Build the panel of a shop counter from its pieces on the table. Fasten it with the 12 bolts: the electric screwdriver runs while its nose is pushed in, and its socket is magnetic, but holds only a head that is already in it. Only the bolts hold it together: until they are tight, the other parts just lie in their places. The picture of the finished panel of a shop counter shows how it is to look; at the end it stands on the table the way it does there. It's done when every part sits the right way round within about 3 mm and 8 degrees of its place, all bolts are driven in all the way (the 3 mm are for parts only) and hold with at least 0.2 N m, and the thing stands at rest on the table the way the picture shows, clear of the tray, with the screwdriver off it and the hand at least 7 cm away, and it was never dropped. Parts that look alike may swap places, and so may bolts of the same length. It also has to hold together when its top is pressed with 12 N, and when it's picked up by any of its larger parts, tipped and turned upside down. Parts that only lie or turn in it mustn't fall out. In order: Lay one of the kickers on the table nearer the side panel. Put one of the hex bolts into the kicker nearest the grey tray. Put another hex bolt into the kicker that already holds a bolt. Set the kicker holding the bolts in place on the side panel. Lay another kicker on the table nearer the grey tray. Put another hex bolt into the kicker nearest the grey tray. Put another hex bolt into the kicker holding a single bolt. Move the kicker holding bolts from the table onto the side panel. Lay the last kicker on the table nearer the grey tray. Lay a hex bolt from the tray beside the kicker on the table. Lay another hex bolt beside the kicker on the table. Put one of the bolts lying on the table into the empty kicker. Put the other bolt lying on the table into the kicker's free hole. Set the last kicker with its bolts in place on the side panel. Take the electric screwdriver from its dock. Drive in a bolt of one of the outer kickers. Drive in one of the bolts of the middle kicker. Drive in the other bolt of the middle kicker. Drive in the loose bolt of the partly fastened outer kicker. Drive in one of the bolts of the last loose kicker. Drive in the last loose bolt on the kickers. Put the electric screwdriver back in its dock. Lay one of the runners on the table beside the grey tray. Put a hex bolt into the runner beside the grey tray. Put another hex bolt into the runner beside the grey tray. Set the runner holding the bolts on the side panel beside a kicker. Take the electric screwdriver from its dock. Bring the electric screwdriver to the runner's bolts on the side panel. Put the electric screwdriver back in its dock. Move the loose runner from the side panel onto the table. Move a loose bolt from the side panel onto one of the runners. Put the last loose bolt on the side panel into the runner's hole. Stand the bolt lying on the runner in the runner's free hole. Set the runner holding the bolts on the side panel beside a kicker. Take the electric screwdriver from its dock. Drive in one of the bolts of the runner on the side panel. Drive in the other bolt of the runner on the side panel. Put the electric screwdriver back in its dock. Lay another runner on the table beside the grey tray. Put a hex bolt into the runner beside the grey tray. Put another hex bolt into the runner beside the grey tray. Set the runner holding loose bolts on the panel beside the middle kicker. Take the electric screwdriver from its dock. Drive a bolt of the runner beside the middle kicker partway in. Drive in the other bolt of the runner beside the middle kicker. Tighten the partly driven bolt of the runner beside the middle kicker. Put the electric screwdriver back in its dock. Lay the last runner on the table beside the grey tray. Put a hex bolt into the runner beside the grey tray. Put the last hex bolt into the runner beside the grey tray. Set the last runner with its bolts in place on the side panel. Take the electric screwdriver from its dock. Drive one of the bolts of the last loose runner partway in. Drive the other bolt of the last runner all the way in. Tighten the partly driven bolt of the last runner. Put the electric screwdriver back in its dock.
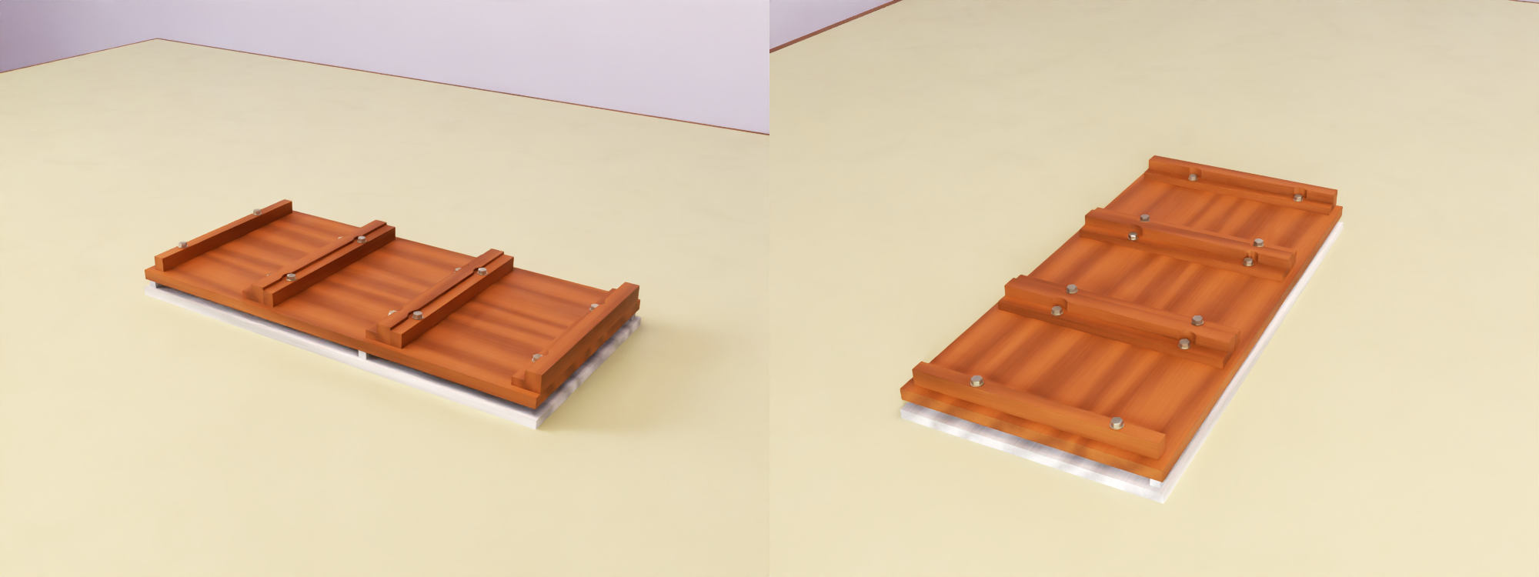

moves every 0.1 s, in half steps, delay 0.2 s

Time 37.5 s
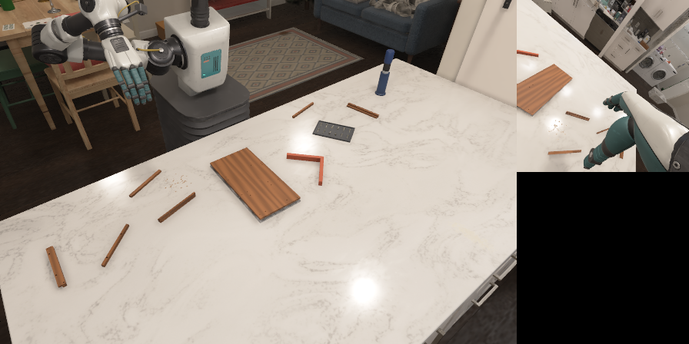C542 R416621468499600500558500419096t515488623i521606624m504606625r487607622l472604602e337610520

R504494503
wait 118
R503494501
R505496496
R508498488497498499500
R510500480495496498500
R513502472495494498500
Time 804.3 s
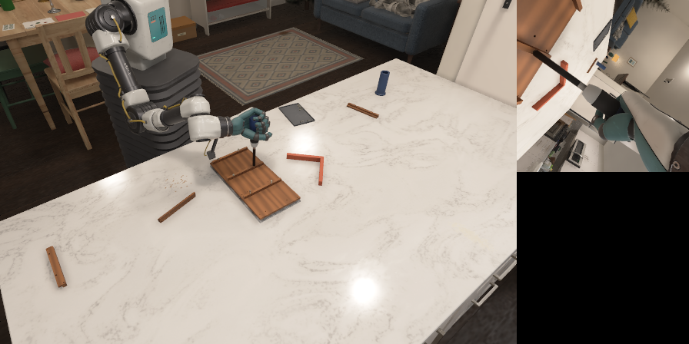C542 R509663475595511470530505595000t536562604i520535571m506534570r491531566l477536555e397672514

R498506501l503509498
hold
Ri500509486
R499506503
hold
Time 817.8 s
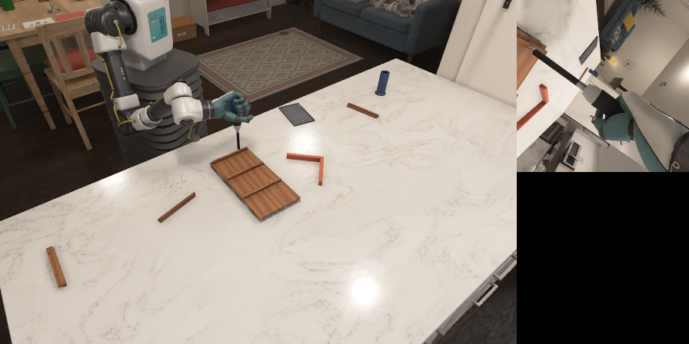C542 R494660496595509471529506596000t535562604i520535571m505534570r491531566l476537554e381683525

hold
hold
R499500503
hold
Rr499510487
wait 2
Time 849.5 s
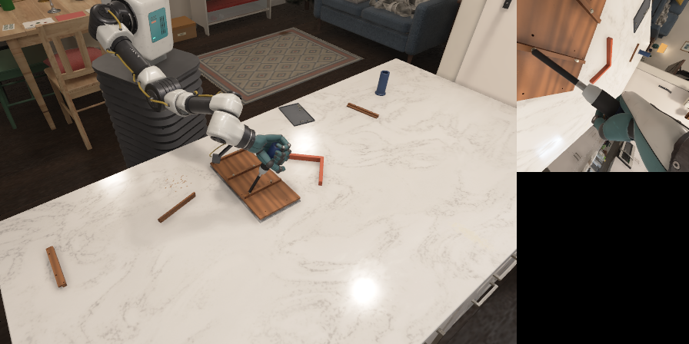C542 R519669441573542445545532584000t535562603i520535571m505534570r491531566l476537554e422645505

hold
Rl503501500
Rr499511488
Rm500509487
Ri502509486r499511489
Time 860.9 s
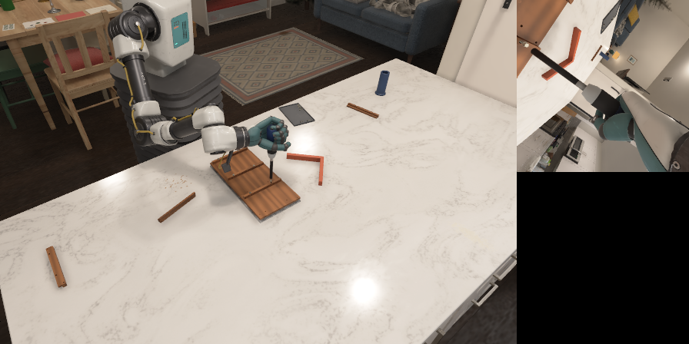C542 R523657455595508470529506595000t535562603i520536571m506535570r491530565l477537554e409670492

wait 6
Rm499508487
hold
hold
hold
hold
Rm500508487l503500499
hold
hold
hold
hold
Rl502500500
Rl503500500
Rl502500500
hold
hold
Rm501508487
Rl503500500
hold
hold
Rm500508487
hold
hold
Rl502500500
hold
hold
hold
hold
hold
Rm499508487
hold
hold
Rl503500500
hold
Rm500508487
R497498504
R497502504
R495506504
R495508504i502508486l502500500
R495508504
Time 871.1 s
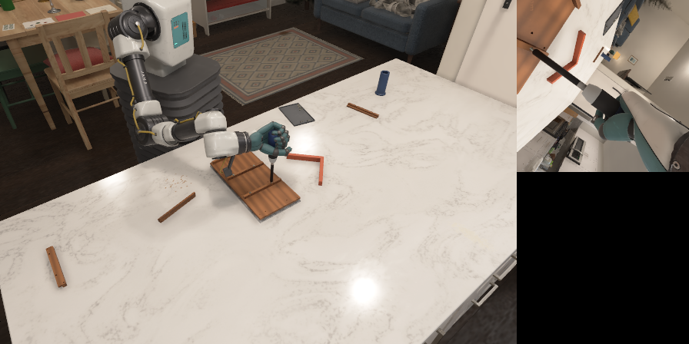C542 R523661455595510470529506595000t535562603i520536571m506535570r491531565l477537555e410671493

Rm500508486r498511490
hold
hold
R499504503l502500499
hold
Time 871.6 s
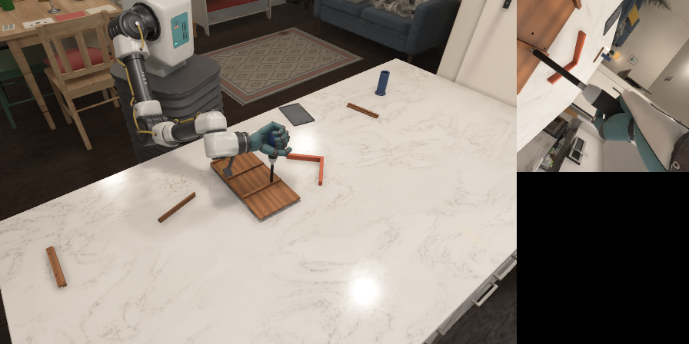C542 R523661455595510470529506595000t535562603i520536571m506535570r491530565l477537555e410671493

R499506503
hold
hold
hold
Rr499512491
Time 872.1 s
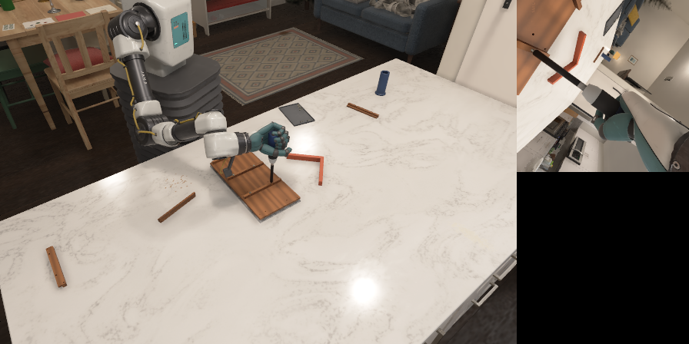C542 R523662455595510470529506595000t535562603i520536571m506535570r491530565l476537554e410671493

hold
R499504503
Rm500508487l503499500
R499506503
hold
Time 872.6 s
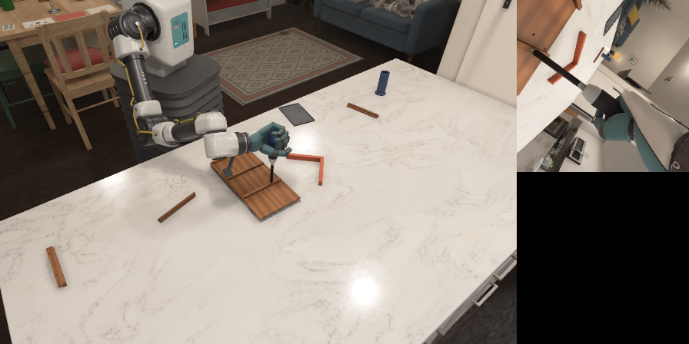C542 R523662455595510470529506595000t535562603i520536571m506535570r491531565l476537554e410671493

Rr499511490
hold
hold
hold
hold
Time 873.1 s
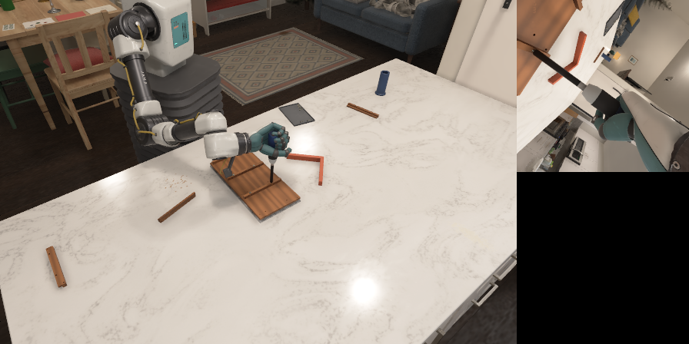C542 R523662455595510470529506595000t535562603i520536571m505535570r491530565l477537554e410671493

hold
hold
R499506503
hold
hold
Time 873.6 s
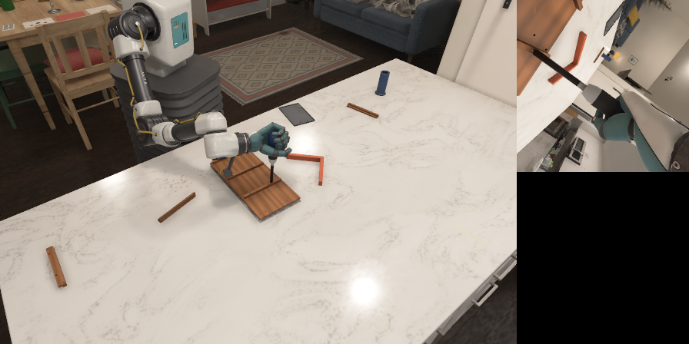C542 R523662455595510470529506595000t535562603i520536571m505535570r491530565l477537554e410671493

R499504503r500512491l503500500
hold
hold
hold
hold
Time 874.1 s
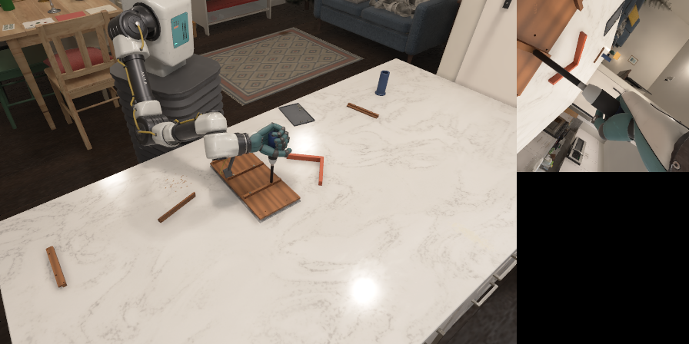C542 R523662455595510470529506595000t535562603i520536571m505535570r492531565l477537555e410671493

Rr499511490
hold
hold
hold
Rr498511491
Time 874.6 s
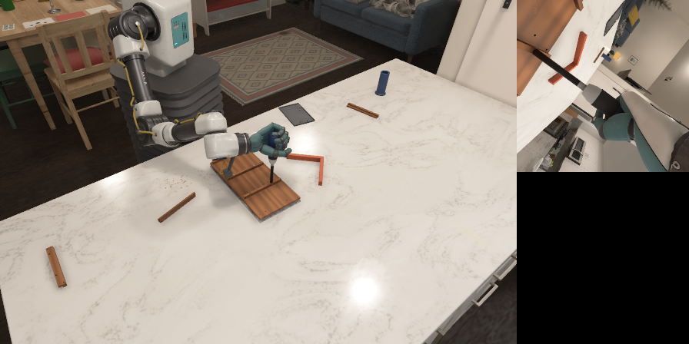C542 R523662455595510470529506595000t535562603i520536571m505535570r492531565l477537554e410671493

R499504503
R499506503
hold
hold
Rl502500500
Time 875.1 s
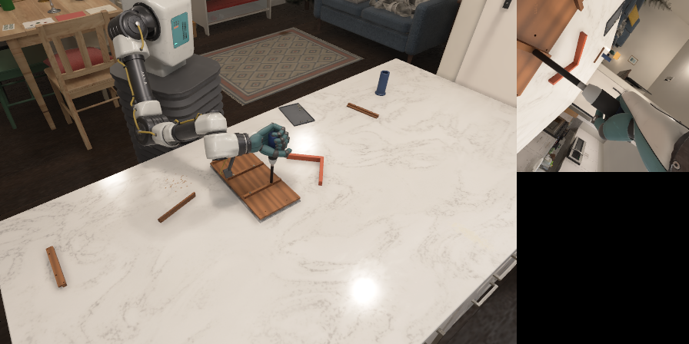C542 R523663455595510470529506595000t535562603i520536571m505535570r491531565l477537555e410671493

hold
R499506503r499511490
hold
hold
Rl503500499
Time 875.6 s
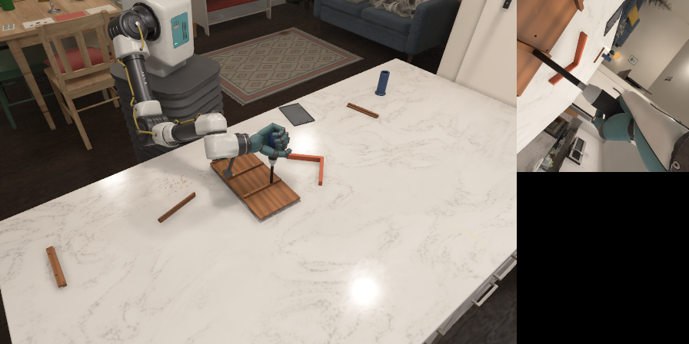C542 R523663455595510470529506595000t535562603i520536571m505535570r491530565l476537555e410671493

Ri501508486
hold
hold
R499506503t499504498
hold
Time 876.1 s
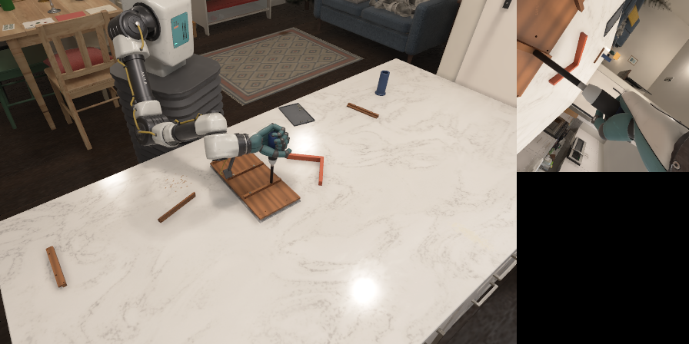C542 R523663455595510470529506595000t535562603i520536571m505535570r491530565l476537554e410671493

Rt498505498
Rt498505497
Rt498506497
Rt498506496
hold
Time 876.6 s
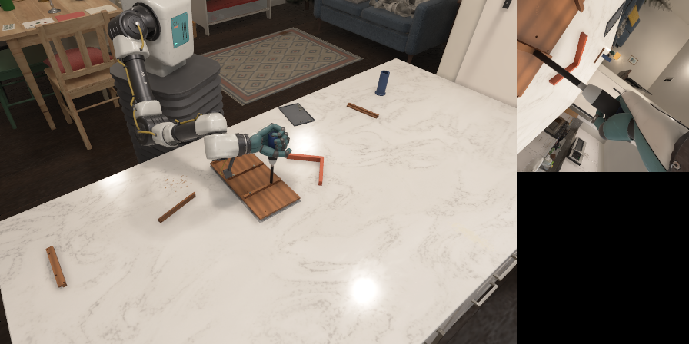C542 R523663455595510470529506595000t535564603i519536571m505535570r491531565l477537554e410671493

Rt498506496
Rr500511491
Rt498507496
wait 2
Rl502500500
Rt498507495
R501504502
R502500499500500500500t498508495i502508485r499511490
R513502494504500509500
R526510490508500518500t498507496l503500499
R537518485514500529500t499502499
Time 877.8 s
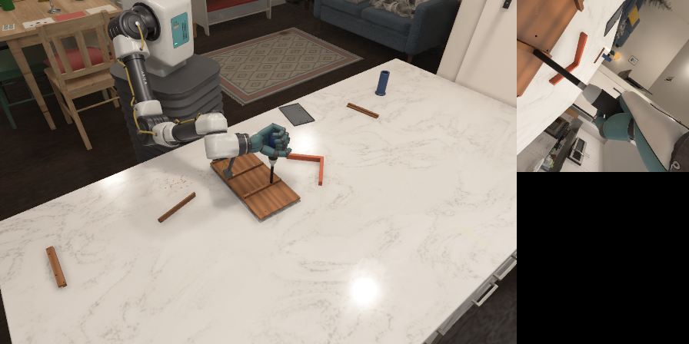C542 R524663454595513470529505596000t535565602i520536571m505535570r491531565l477537555e412670493

R543524482516500534500t499501499
R544528480517500536500
R540530481516500534500t499502499
R530520488513500527500r498511490
R517506494508500516500
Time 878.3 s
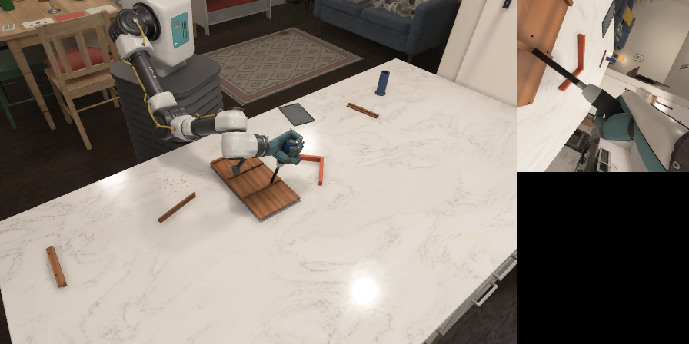C542 R535671449586545475528500596000t535563603i520536571m506535570r491531565l477537554e430660492

R506496499
R500486500
R499484503
Rl502501500
hold
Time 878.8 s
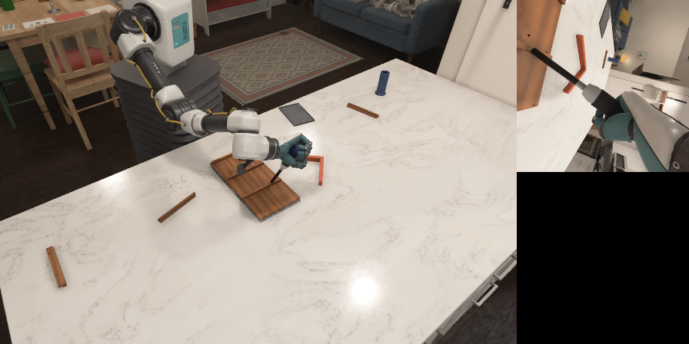C542 R536671448584549476528499596000t535563603i520536571m506535570r491530565l477537554e435655491

Rr499511491
hold
hold
Rl502500500
hold
hold
hold
Ri501508485
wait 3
Rt499504498l503500500
hold
Rt498505497
Rr499511490
Rt498505497l502500500
Rt498505497
Rt498506497
Rm499508487
Rt498506496
hold
Rt498507496
hold
hold
Rt497507495m500508486
hold
Rl503500500
hold
hold
Rm501508487
Rt498507495
hold
hold
Rt498507496
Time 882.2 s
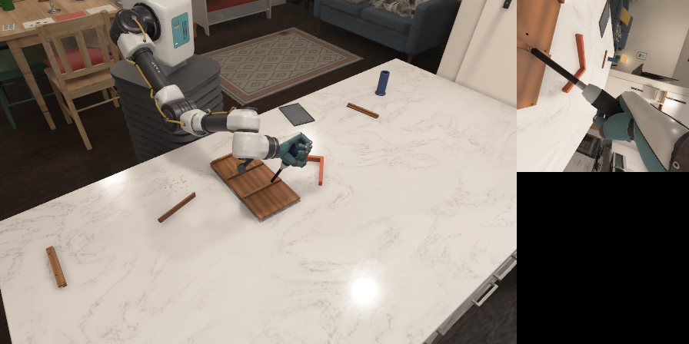C542 R536671448584549476528499596000t535565602i519536571m506535570r491531565l477537554e435655491

R499492503i502507484
R498486505m500508486l502499500
R495472509499500498500t498505497
R489456514497498493500t499502499
R484438523492496484500t499501499l502500500
R479428530489494476500
R477422540488492470500t499502499
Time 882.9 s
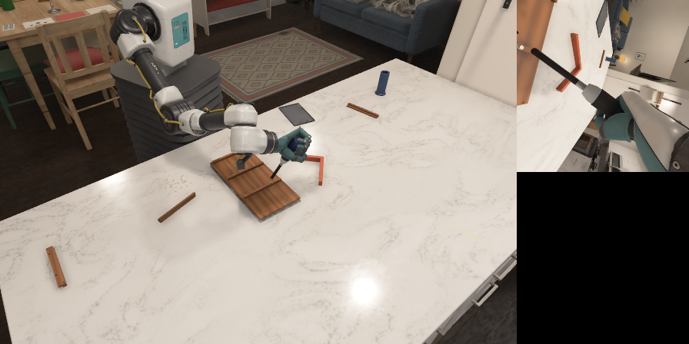C542 R535663450587543476527500596000t535563603i520536571m506535570r491531565l477537554e432657491

R475420545487490467500l503500500
R475424545487490467500m499508487
R477428540488492470500
R480444529492494477500l502500500
R485460520493496485500
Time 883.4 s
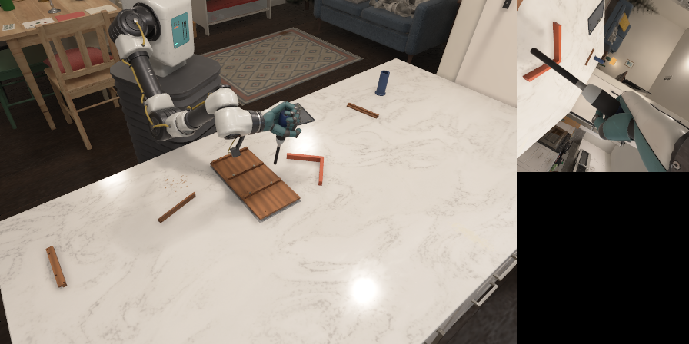C542 R529644460596516479521504598000t536563603i520536570m505535570r491531565l477537554e422664490

R492476511496496491500i501508485m500508487
R497488508
hold
hold
Rt499503498
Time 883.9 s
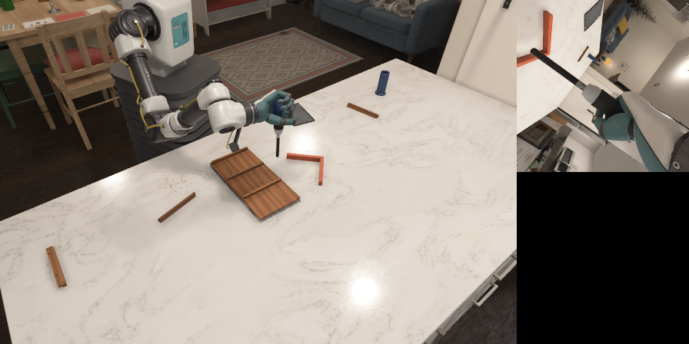C542 R528639462598508481519505598000t536563603i520536570m505535570r491531565l477537554e419665490

Rt498504498
hold
Rt498505498
Rt499503498
Rt499502499 B500503500
B501508500
R500494504t499503499 B502515500
Ri502508486 B502522500
Rt498504498 B503528499
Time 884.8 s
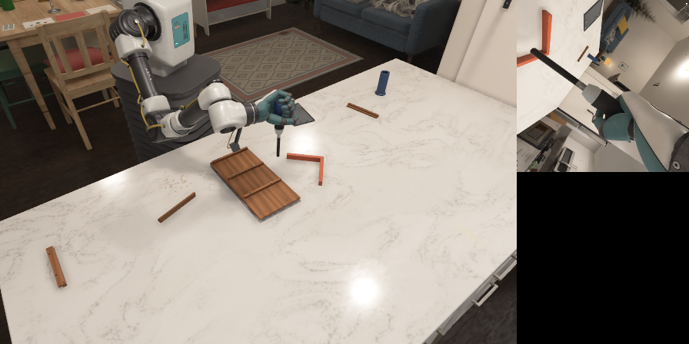C542 R530639465598508481519505598000t535563603i520536570m505535570r491531565l477537554e421665492

Rl503501500 B504534499
Rt499503498 B505541499
B505546499
B505550499
Rr498511491l502500500 B506556499
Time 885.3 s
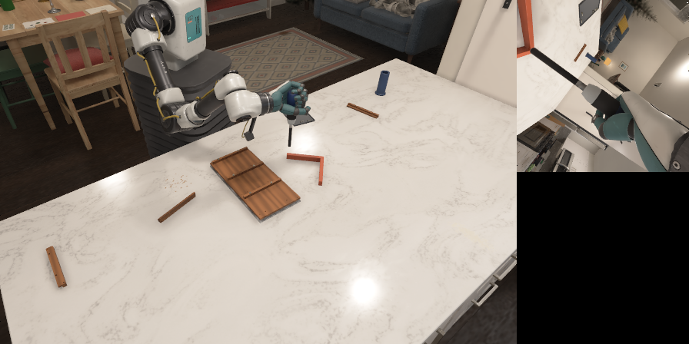C542 R541639479598508481519505598000t536563603i520536571m505535570r491531565l477537554e433665507

B506560499
Ri501508486m501508487 B507563499
B507567499
R499496503r499511491 B508571499
B508573499
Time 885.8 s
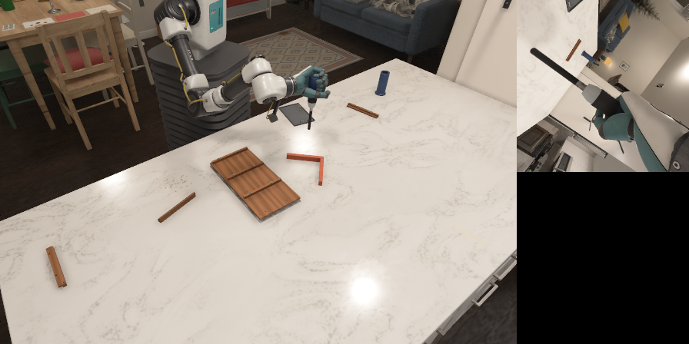C542 R560639504598508480519505598000t536563603i520536571m506535570r491531565l477537554e452665532

Rt498503498m500508487 B508574499
Rt498504498 B508576499
B508575499
Rt498505498 B508575498
B508574498
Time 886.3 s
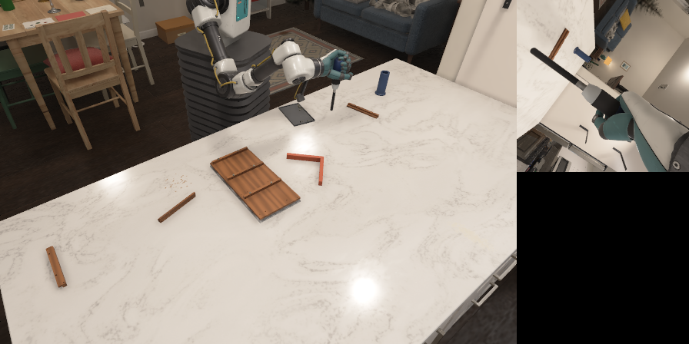C542 R584639535598508480520505598000t535563603i520536571m506535570r491531565l477537554e476665563

Rt497505497 B507572499
B507570499
Rt498504497 B507569499
Rt499502499 B507566499
Rm499508487r499511490 B507563499
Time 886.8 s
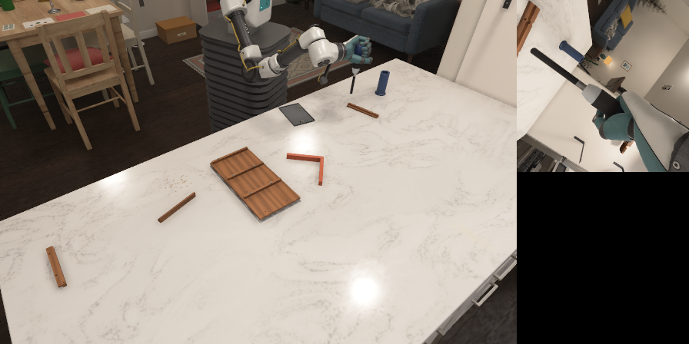C542 R609639566598508479520505598000t535564603i520536571m506535570r491531565l477537555e498665592

B507558499
Rt499502499 B506552499
B505548499
B504542499
Rt499503498 B504536500
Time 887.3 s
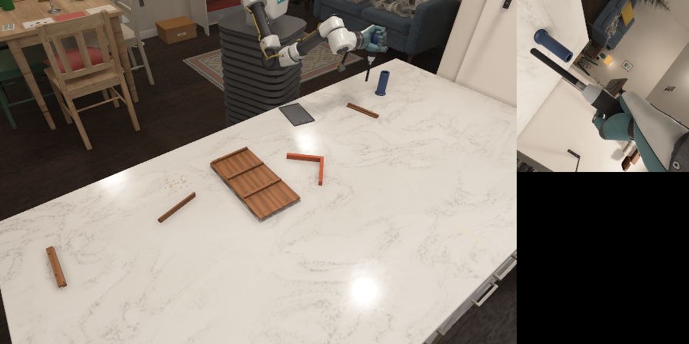C542 R625639586597508479521505598000t535563603i520536571m505535570r491531565l477537554e517665616

Rt499504498l503500500 B503530500
Rm500508488 B502524499
Rt498505497 B502518499
B501511500
Rt498505497 B501505500
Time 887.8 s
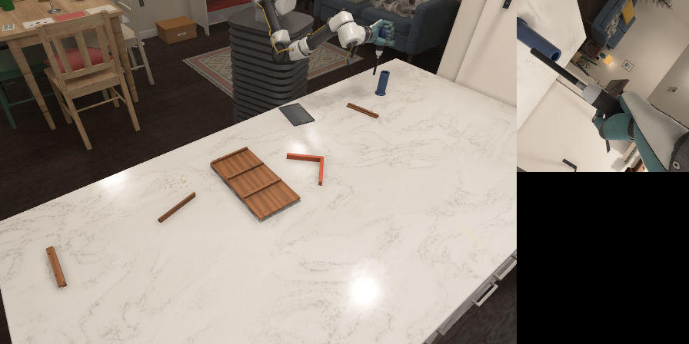C542 R634639598597508479521505598000t535563603i520536571m505535570r491531565l477537554e526665627

Rt499503499
Rt499502499
Rm501508487
hold
Rt499503498
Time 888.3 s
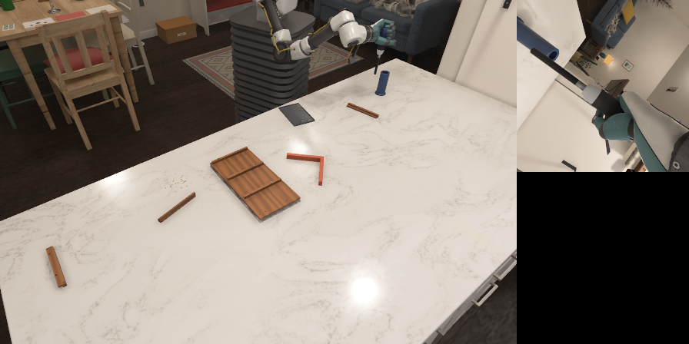C542 R635639598597508479521505598000t535563603i520536571m505535570r491531565l477537554e527665628

Rt499504498m500508487
Rt498504498
Rl502500500
Rt498505497
Rt499503498
Rt499502499
hold
Rt499503499l502501500
Rt498504498
hold
hold
Rt498505497m499508487
hold
Rt499503498
Rm500508487
Rl502500500
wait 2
Rt498504498l503500500
hold
Rt498505497
hold
Rt499503498l502500500
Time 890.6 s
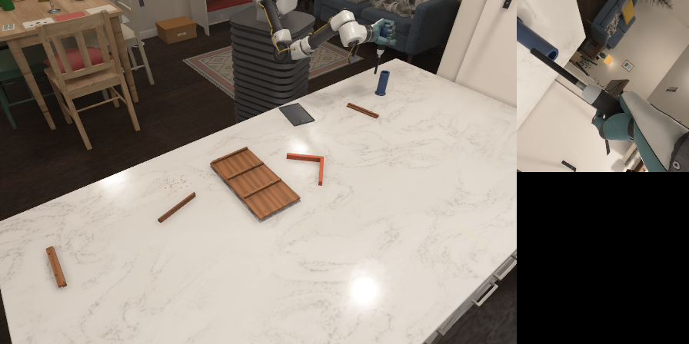C542 R635639599597508479521505598000t535564603i520536571m506535570r491531565l477537555e527665628

Rt499502499
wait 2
Rt499503498
Rt499504498
hold
Rt498505498m501508487
hold
Rt498505497
hold
R500496504t498506496
R506496508
R515498517t497506496m500508486
R528500527l503500499
R538500535500498500500t497506496
R549498543t499503498
R551496547t500502499
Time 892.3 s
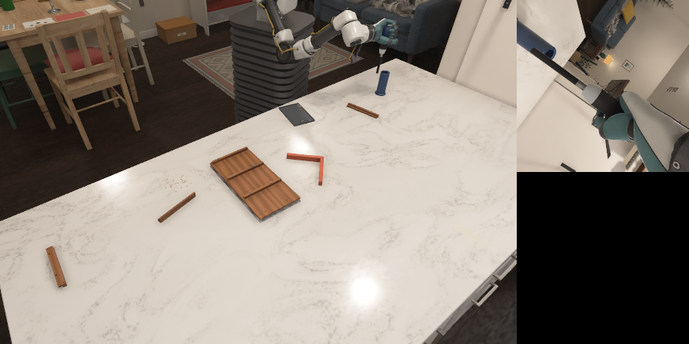C542 R640640603598508479520505598000t535564602i520536571m506535570r491531565l477537554e532666633

R541498541500500500500t500501500l502500500
R529506529i502508485m499508487
R516516515t498503499
R508528507r499511491
R504542505
